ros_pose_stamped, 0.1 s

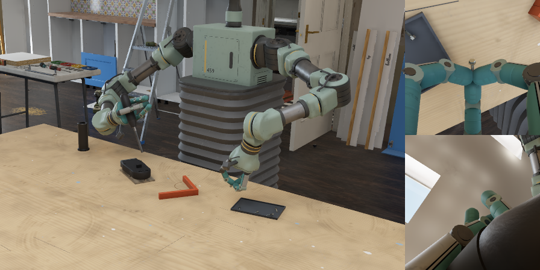R 437 -91 248, 5 89 46, -100 8 -3, 27, tips 0 27 135, 13 13 155, -16 9 156. L 452 314 56, -9 -38 -92, 42 -85 31, 0, tips 0 9 131, 7 -4 131, -7 -4 131. Base. Camera 1760 1157 689, -77 -57 -29, -60 80 3
right_pose: {position: {x: 0.4375, y: -0.0905, z: 0.2478}, orientation: {x: -0.363, y: 0.370, z: 0.575, w: 0.633}}
right_gripper: {position: 0.0265}
right_thumb: {thumb_x: 0.0000, thumb_y: 0.0273, thumb_z: 0.1347}
right_index: {index_x: 0.0130, index_y: 0.0126, index_z: 0.1553}
right_middle: {middle_x: -0.0162, middle_y: 0.0086, middle_z: 0.1561}
left_pose: {position: {x: 0.4520, y: 0.3144, z: 0.0557}, orientation: {x: 0.959, y: 0.201, z: -0.084, w: 0.180}}
left_gripper: {position: 0.0005}
left_thumb: {thumb_x: 0.0000, thumb_y: 0.0086, thumb_z: 0.1310}
left_index: {index_x: 0.0071, index_y: -0.0041, index_z: 0.1312}
left_middle: {middle_x: -0.0071, middle_y: -0.0037, middle_z: 0.1313}
base: {forward: 0.0000, left: 0.0000, turn_left: 0.000}

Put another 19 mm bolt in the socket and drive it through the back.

right_pose: {position: {x: 0.4367, y: -0.0513, z: 0.2635}, orientation: {x: -0.428, y: 0.342, z: 0.602, w: 0.581}}
right_gripper: {position: 0.0289}
right_thumb: {thumb_x: 0.0010, thumb_y: 0.0358, thumb_z: 0.1270}
right_index: {index_x: 0.0122, index_y: 0.0098, index_z: 0.1554}
right_middle: {middle_x: -0.0166, middle_y: 0.0048, middle_z: 0.1552}
left_pose: {position: {x: 0.4645, y: 0.2728, z: 0.0638}, orientation: {x: 0.966, y: 0.008, z: -0.054, w: 0.253}}
left_gripper: {position: 0.0000}
left_thumb: {thumb_x: 0.0000, thumb_y: 0.0067, thumb_z: 0.1298}
left_index: {index_x: 0.0040, index_y: -0.0022, index_z: 0.1291}
left_middle: {middle_x: -0.0041, middle_y: -0.0018, middle_z: 0.1293}
base: {forward: 0.0000, left: 0.0001, turn_left: 0.000}
